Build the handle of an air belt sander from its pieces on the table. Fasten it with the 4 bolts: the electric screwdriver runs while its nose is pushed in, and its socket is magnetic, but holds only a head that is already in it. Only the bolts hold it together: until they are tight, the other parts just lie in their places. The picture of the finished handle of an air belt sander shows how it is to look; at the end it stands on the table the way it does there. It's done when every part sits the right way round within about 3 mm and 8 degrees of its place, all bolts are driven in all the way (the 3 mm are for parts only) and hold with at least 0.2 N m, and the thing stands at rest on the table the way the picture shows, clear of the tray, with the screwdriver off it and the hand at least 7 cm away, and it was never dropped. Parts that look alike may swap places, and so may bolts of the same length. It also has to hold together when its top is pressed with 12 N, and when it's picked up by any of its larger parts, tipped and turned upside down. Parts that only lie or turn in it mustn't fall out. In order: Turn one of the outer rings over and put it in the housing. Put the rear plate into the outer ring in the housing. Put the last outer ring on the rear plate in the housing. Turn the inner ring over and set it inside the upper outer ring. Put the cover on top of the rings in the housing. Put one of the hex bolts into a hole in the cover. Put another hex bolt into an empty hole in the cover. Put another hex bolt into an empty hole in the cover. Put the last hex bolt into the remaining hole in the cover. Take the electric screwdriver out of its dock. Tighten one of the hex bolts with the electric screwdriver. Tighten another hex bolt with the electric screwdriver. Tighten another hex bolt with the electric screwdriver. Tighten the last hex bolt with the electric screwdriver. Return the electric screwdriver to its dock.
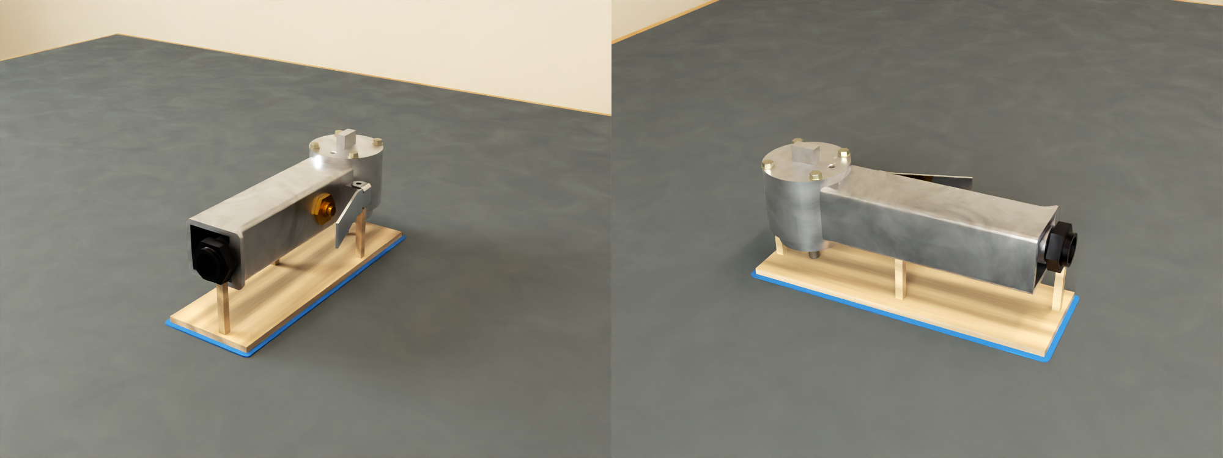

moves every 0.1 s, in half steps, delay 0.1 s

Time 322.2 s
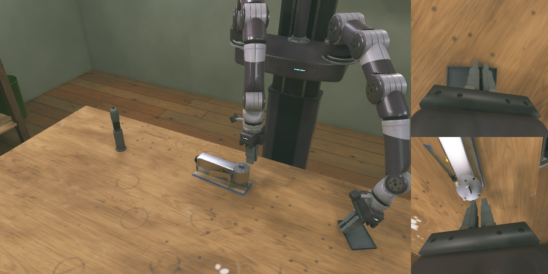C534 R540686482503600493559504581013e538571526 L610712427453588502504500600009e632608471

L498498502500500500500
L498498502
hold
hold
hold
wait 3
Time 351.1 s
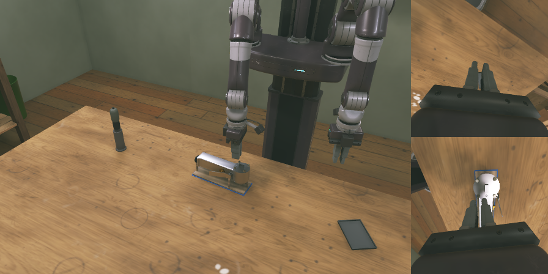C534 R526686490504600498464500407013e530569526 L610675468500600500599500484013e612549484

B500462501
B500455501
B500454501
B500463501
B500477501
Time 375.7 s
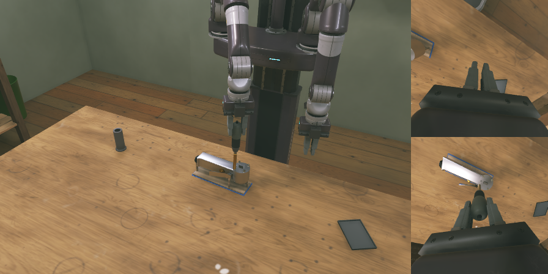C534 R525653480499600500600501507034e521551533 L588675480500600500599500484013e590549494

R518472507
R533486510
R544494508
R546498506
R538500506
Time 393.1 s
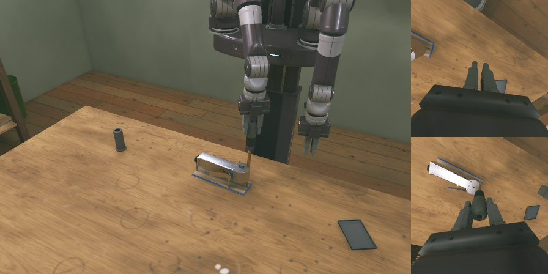C534 R537655483500600500600500510035e529550533 L589675480500600500599500484013e590549493

hold
hold
hold
hold
hold
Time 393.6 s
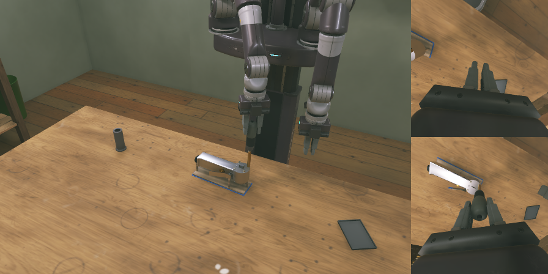C534 R537655483500600500600500510035e529550533 L589675480500600500599500484013e590549493

hold
hold
hold
hold
hold
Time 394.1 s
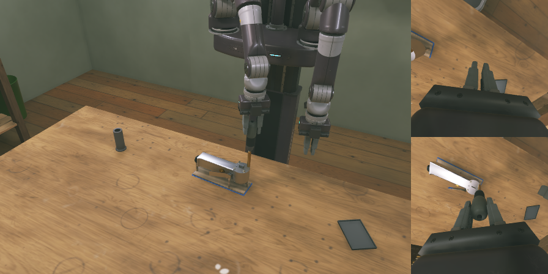C534 R537655483500600500600500510035e529550533 L589675480500600500599500484013e590549493

hold
hold
hold
hold
hold
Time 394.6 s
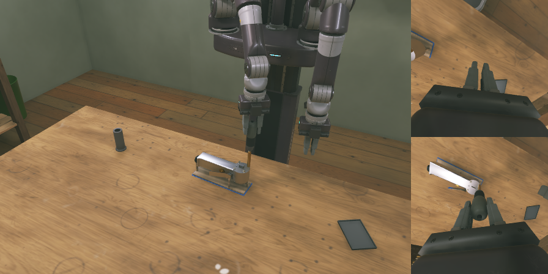C534 R537655483500600500600500510035e529550533 L589675480500600500599500484013e590549493

hold
hold
hold
hold
hold
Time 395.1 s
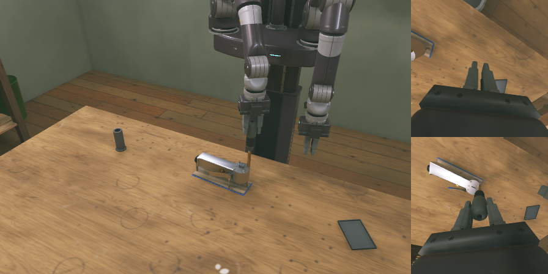C534 R537655483500600500600500510035e529550533 L589675480500600500599500484013e590549493

hold
hold
hold
hold
hold
R498508506
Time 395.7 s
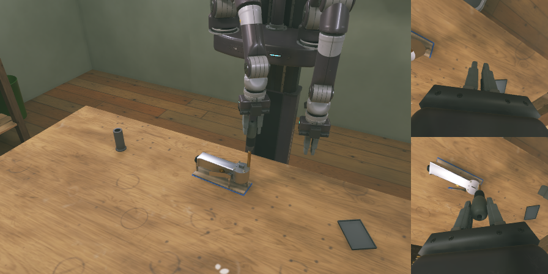C534 R537655483500600500600500510035e529550533 L589675480500600500599500484013e590549493

R498504506
R498498504
R500490504
R498482506
R498476506
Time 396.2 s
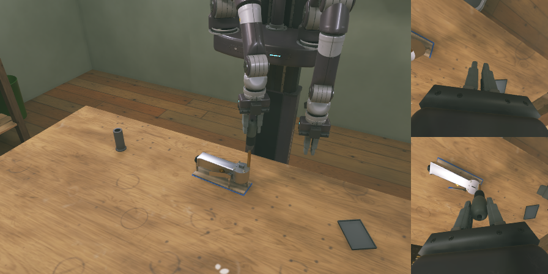C534 R537654483500600500600500509035e529548533 L589675480500600500599500484013e590549493

R492472506502500500500
R480480509
R471488512
R467496514
R471500512500498500500
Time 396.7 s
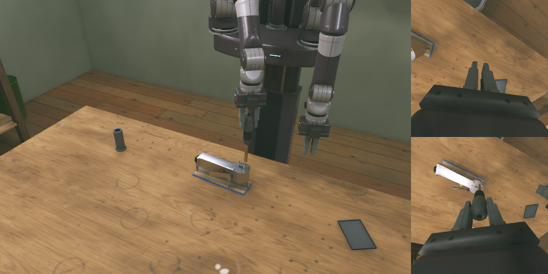C534 R534649485500600500600500510035e526544535 L589675480500600500599500484013e590548493

R480502509
R492502506
hold
hold
hold
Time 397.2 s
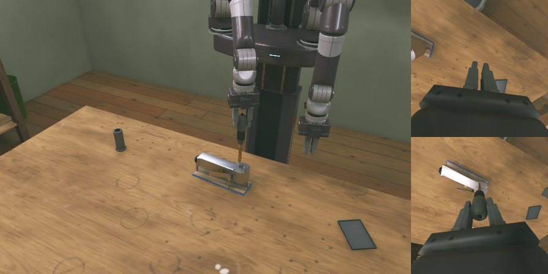C534 R529650486500600501599500510035e524544535 L588675480500600500599500484013e590548493

hold
hold
hold
R498496502498500500500
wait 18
R500498504
R500498506
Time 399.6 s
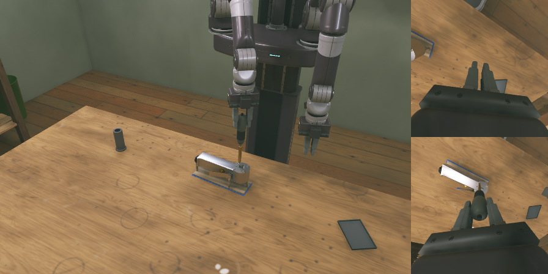C534 R529650486500600500599500510035e524543535 L588675480500600500599500484013e590548493

R501500510
R501502510
R501504510
R500504508
R500502504
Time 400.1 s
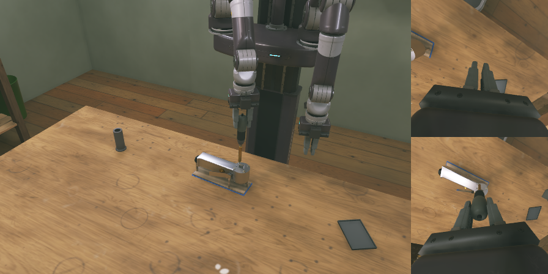C534 R529652488500600500599500510035e524543536 L589675480500600500599500484013e590548493

R500502504
hold
R500500504
hold
hold
hold
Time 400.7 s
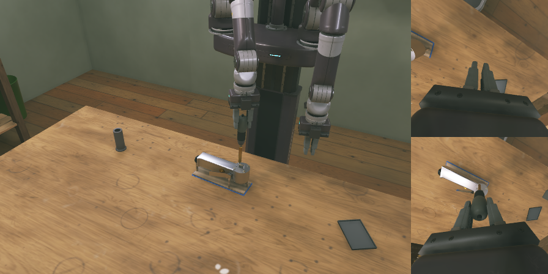C534 R530652488500600500599500510035e524544535 L588675480500600500599500484013e590549493

hold
R500502502
R500506502
R500508504
hold
R498506502
R498508502
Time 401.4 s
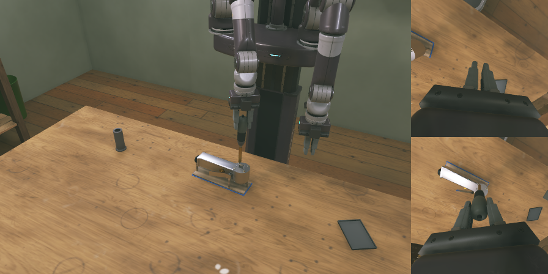C534 R530653488499600500599501510035e524544535 L589675480500600500599500484013e590549493

hold
R500508504
hold
hold
hold
R498510504
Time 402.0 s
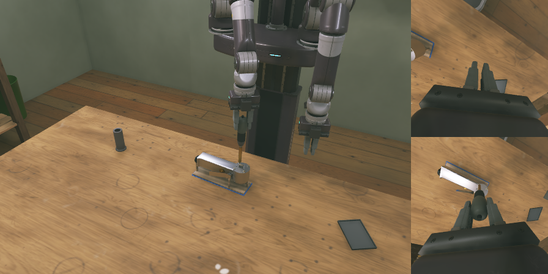C534 R530653488500600500599500510035e524545535 L589675480500600500599500484013e590549493

hold
hold
R496510506
hold
R496510506500502500500
R496510506
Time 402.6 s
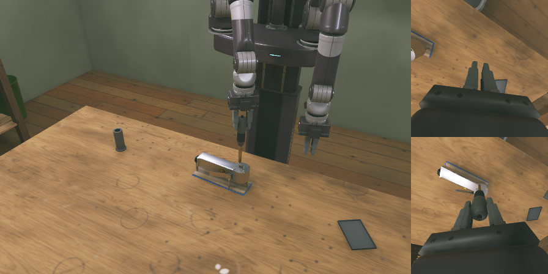C534 R529653488500600500599500510035e524545535 L589675480500600500599500484013e590549493

hold
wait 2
R498508504
hold
R498510506
R498510506
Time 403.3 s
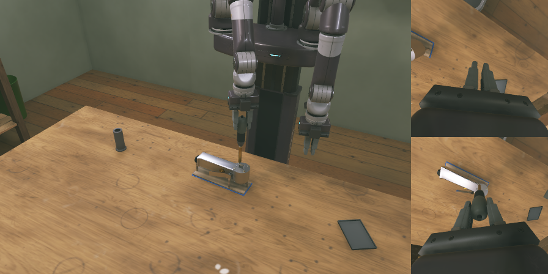C534 R529653488500600500600500509035e524545535 L589675480500600500599500484013e590549493

hold
hold
hold
hold
R500508504
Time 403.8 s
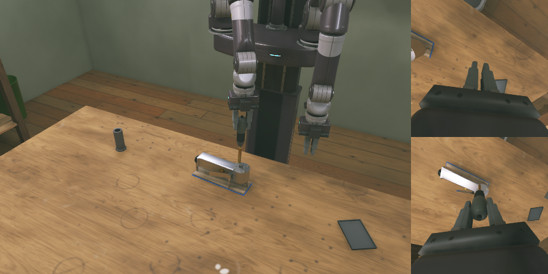C534 R529654488499600500600501510035e524545535 L589675480500600500599500484013e590549493

hold
hold
hold
hold
hold
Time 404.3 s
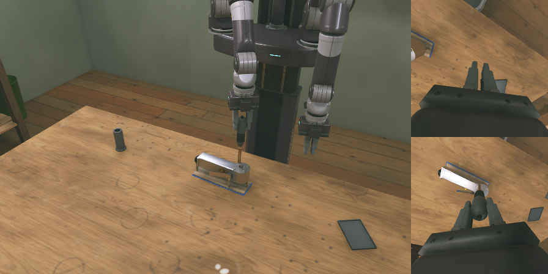C534 R529654488499600500600501510034e524545535 L589675480500600500599500484013e590549493

R500502504
R500498504
R500492504
R498484502
R500478498
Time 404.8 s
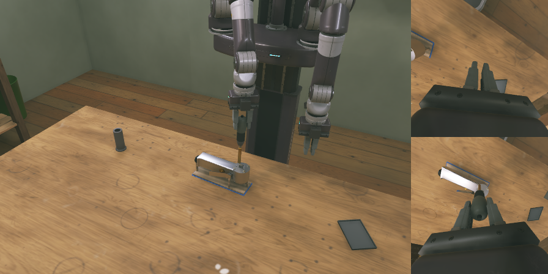C534 R529653488500600500600501510034e524544535 L588675480500600500599500484013e590549493

R500480494
R500490494
R500498496
hold
hold
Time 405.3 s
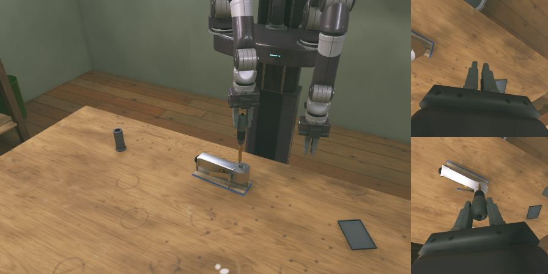C534 R529650486500600500600500510034e524543535 L589675480500600500599500484013e590548493

hold
hold
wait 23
R498498506
R498498508498500500500
R497498512
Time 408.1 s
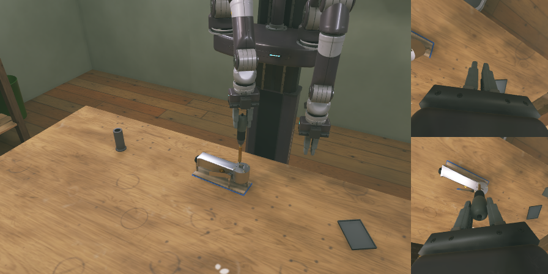C534 R529651487500600500600500510034e524544535 L589675480500600500599500484013e590548493

R497500512
R499502510500500498500
R498502506
R498502502
R498502502
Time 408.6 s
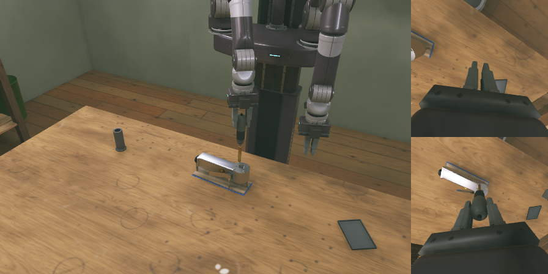C534 R529652488501600499600499510034e524543536 L588675480500600500599500484013e590548493

hold
R500498504
R500498504
hold
hold
hold
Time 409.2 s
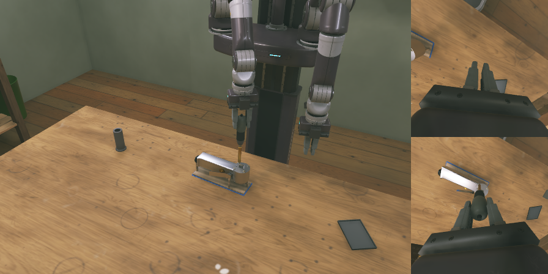C534 R529652488501600499600499510034e524543536 L589675480500600500599500484013e590548493

R498500502
R500504502
R500506504
R498506504
R498506504
R500508504
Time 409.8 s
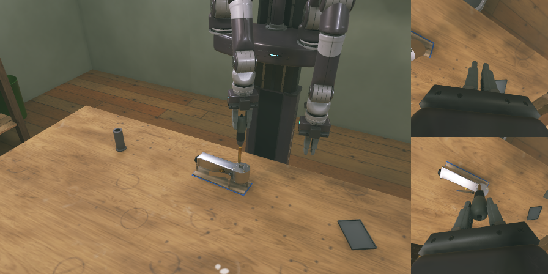C534 R529653488500600499600500510034e524544536 L589675480500600500599500484013e590549493

R500508504
hold
R500506502
R500506502
R500506504
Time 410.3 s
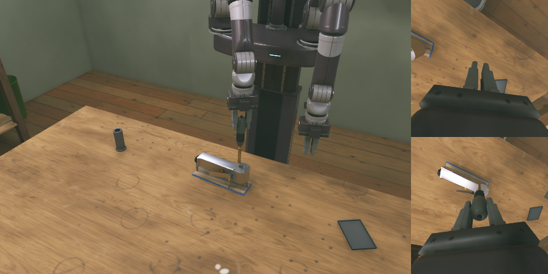C534 R529654488500600499600500510034e524545535 L589675480500600500599500484013e590549493

R498506504
R498508504
hold
R500506502
R500508502
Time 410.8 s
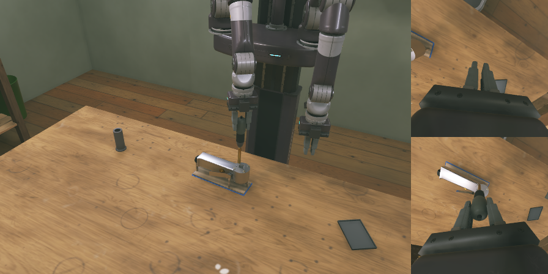C534 R529654488501600499600499510034e524545535 L589675480500600500599500484013e590549493

R500508504498500500500
hold
R498508502
R498508502
hold
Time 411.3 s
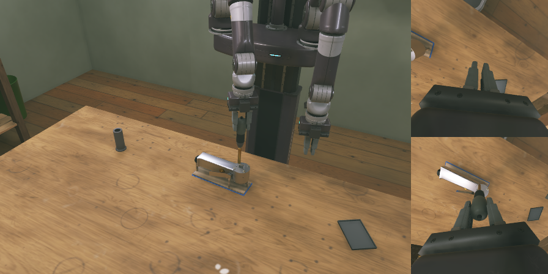C534 R529655488500600499600500510034e524545535 L589675480500600500599500484013e590549493

R500508502
hold
R500510504
hold
R498508504
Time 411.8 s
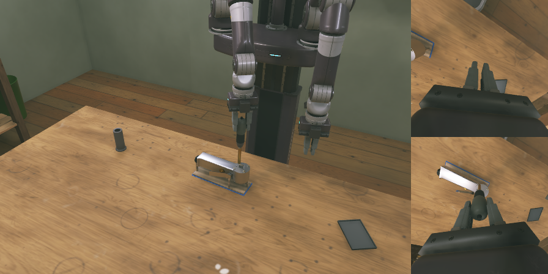C534 R529655488500600499599500510035e524546535 L589675480500600500599500484013e590549493

hold
hold
R500510504
hold
hold
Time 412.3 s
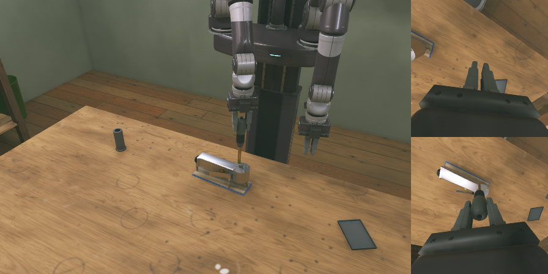C534 R529655488500600499600500510035e524546535 L589675480500600500599500484013e590549493

hold
hold
hold
hold
Re499500490
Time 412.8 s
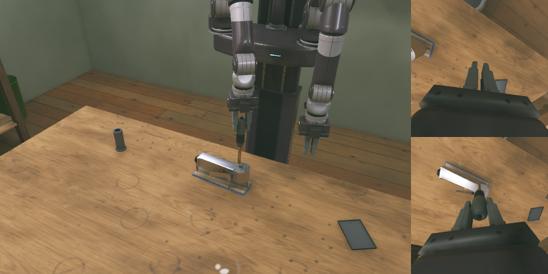C534 R529655488500600499600500510035e524546535 L589675480500600500599500484013e590549493

hold
hold
hold
hold
R498510504
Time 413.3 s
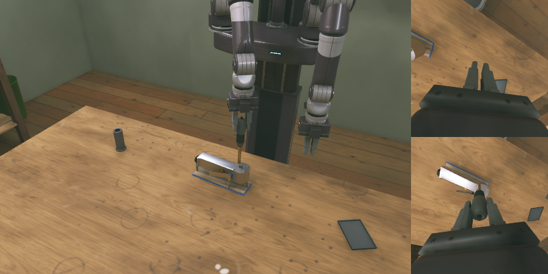C534 R529655488500600499600500510035e524545534 L589675480500600500599500484013e590549492

hold
hold
hold
hold
hold
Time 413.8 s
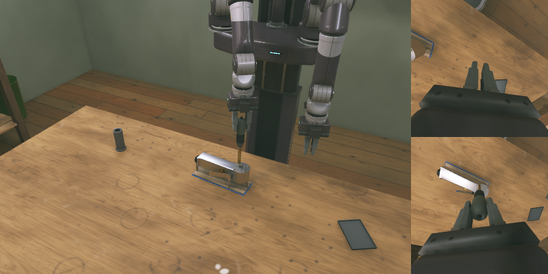C534 R529655488500600499600500510035e524545534 L589675480500600500599500484013e590549492

hold
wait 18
R500508504
R500504504
R500498504
R498488504
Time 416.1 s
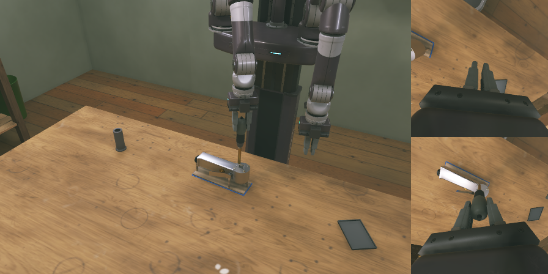C534 R529655488500600499600500510035e524545534 L589675480500600500599500484013e590549492

R500480502
R500472496
R503470488
R507484478
R510492465
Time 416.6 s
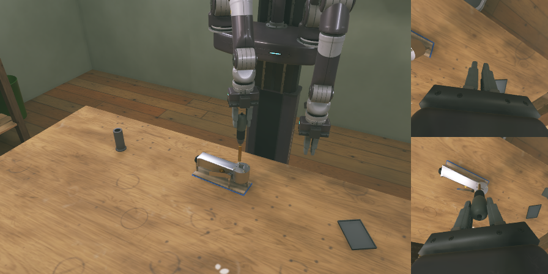C534 R529650487500600499600500510035e524541535 L588675480500600500599500484013e590548492

R510496457500500500500
R510498457
R510500463
R509500474
R505500486
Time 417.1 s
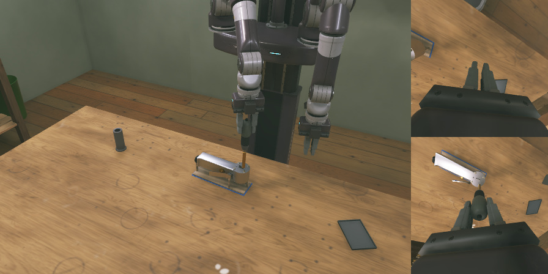C534 R532649477500600500600500510035e525549530 L588675480500600500599500484013e590548492

R502500496500500500500
R500498500
hold
hold
hold
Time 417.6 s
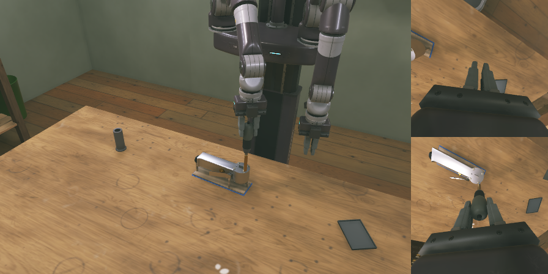C534 R533650473500600500600500510035e526551529 L588675480500600500599500484013e590548492

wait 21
R498498504
R496498508
R497500510
R499502512498500502500
R501502512
R501500510
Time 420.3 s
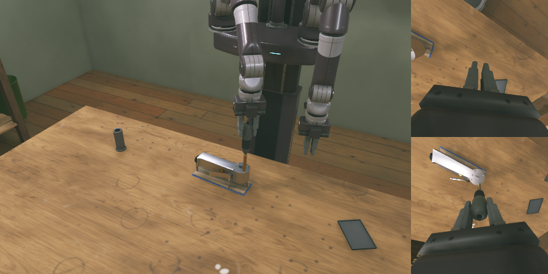C534 R533651475499600499600501510035e526550529 L588675480500600500599500484013e590548492

R498500504
R498504502
R498502502
R498502504
hold
hold
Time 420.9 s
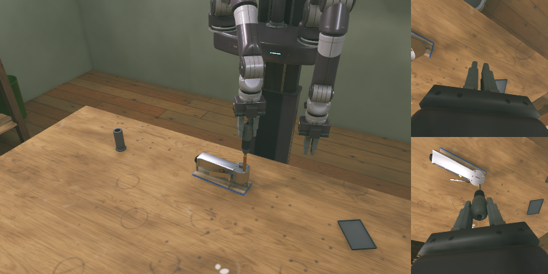C534 R533652475499600499600501510035e526551529 L589675480500600500599500484013e590548492

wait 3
R498504504
R498506502
R498508502
R498508504
R498508504
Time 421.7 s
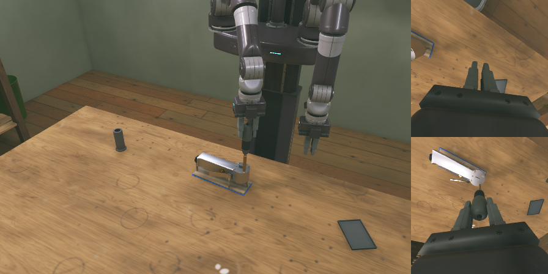C534 R533653475499600499600501510035e526552529 L589675480500600500599500484013e590548492

hold
R498508504
R498510504
hold
R498508504
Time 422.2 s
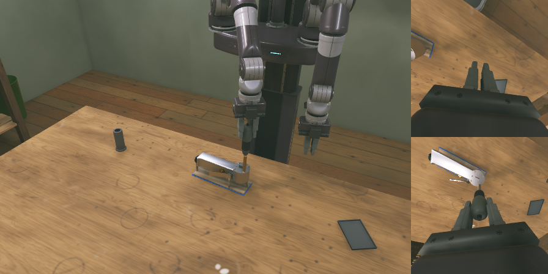C534 R533653475500600499600501510034e526552529 L589675480500600500599500484013e590548492

R498508504
R498508504
R498508504
R498508504
hold
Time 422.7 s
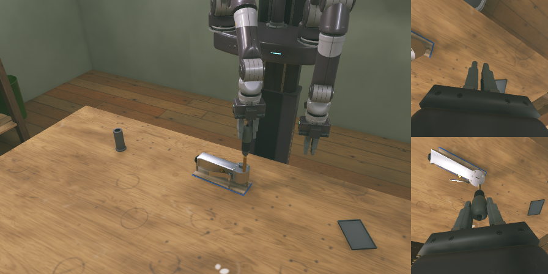C534 R533654475500600499600501510034e526552529 L589675480500600500599500484013e590548492

R498510504
hold
hold
R498510504
hold
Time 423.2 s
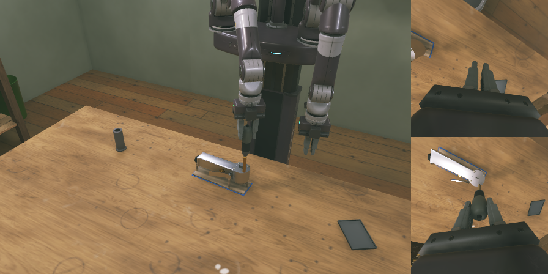C534 R533654475499600499600501510034e526553529 L589675480500600500599500484013e590548492

hold
hold
R498510504
hold
hold
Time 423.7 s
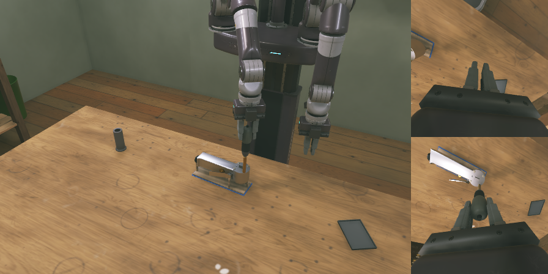C534 R533655475500600499600500510034e526553529 L589675480500600500599500484013e590548492

R498510504
R498510504
hold
hold
R498510504
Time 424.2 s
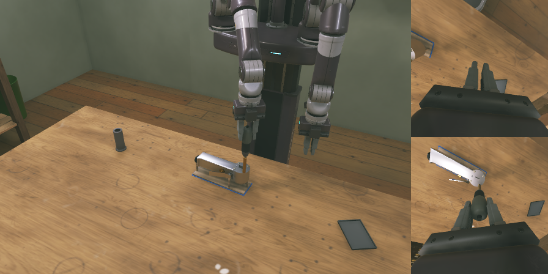C534 R533655475500600499599501510034e526553528 L588675480500600500599500484013e590548492

hold
hold
hold
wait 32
R498508504
R498504506
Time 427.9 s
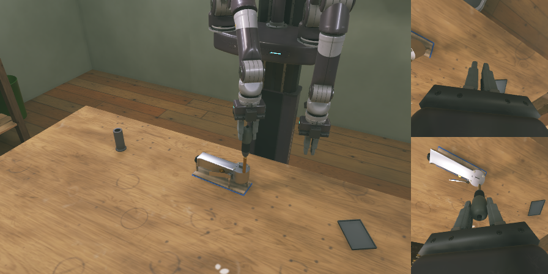C534 R533655475500600499600501510034e526554528 L589675480500600500599500484013e590548492

R498494506
R498480506
R492472508500502500500
R479462513502504500500
R461466522500508500500
